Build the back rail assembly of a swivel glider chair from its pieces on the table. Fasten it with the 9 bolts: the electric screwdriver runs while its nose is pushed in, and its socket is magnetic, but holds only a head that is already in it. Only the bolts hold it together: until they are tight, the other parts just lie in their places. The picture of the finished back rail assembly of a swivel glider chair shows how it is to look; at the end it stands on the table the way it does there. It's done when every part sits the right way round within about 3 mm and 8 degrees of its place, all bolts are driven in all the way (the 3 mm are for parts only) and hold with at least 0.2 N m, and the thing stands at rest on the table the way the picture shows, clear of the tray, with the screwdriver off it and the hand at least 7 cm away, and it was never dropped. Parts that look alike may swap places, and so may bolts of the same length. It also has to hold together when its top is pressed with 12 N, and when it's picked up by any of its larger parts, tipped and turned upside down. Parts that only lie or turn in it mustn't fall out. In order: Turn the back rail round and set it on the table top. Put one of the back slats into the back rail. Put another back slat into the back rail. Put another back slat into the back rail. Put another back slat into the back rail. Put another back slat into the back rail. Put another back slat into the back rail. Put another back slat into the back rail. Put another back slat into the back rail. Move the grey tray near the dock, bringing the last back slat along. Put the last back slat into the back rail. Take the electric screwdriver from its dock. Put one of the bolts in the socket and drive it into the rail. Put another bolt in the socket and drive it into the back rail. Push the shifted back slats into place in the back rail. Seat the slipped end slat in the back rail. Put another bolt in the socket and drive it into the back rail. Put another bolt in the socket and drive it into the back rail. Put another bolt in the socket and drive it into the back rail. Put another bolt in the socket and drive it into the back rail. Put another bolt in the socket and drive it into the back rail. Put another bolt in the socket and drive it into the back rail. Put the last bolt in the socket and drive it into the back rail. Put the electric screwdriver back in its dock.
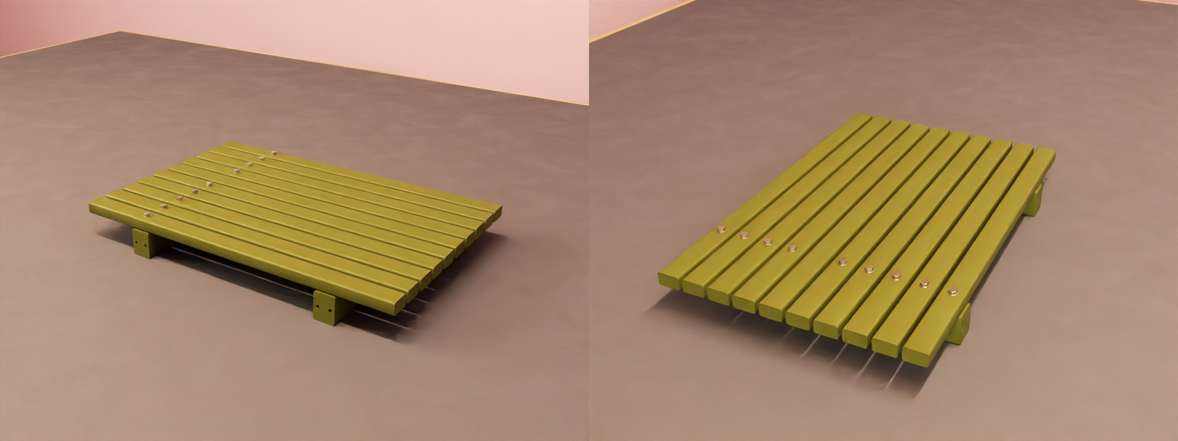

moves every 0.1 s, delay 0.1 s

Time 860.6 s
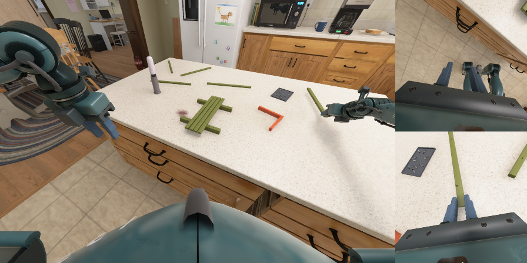C545 R659600383520568571595502470017e627542275 L440571317503599512598499482040e376530271 E500545

R466459494497503517500 L517509527516521497500
R463459494497503519500 L518508527515521497500
R462459495497503520500 L518508526515521497500
R461458496496503520500 L518508526516521497500
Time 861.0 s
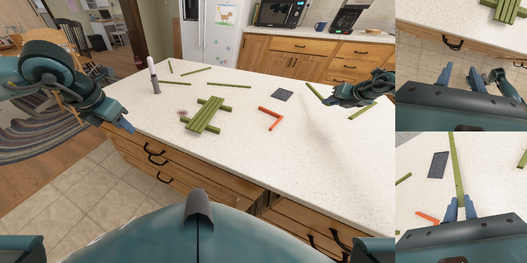C545 R644580380505575566590526465017e629534269 L448575330516593533586503449040e376534273 E500545

R459459495495503520500e497484502 L518509525516521497500
R456462494494503521500 L519508525515521497500e500506502
R455464494493502522500e496488505 L519508525515521497500
R454467494492501523500 L519508525516521497500
